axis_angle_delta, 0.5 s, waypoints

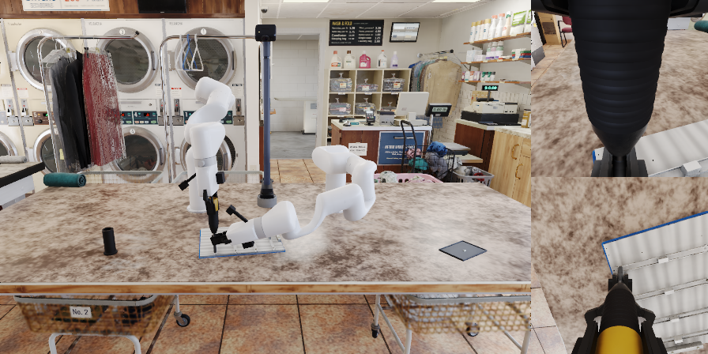R 529 -194 189, 2 11 -99, -99 13 -1, 36. L 531 -177 64, -13 -94 -31, -99 14 0, 10. Camera 1715 -6 627, -96 0 -27, 0 100 0

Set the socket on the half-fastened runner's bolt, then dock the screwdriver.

right position: 0.0 0.0 0.0; rotation: 0.00 -0.02 1.00 9.2; gripper: 0.1
left position: -0.2 0.0 0.1; rotation: -0.03 -0.02 1.00 6.9; gripper: 0.0
